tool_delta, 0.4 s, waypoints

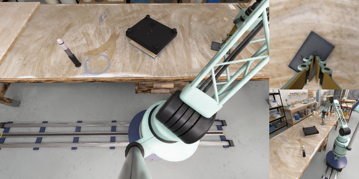R 735 627 702, 1 100 1, -5 -1 100, 6. Base. Head -26 65. Camera 653, 0 91 42, 100 0 0

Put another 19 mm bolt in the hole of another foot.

R519497475502505510498 B500500500 E503500
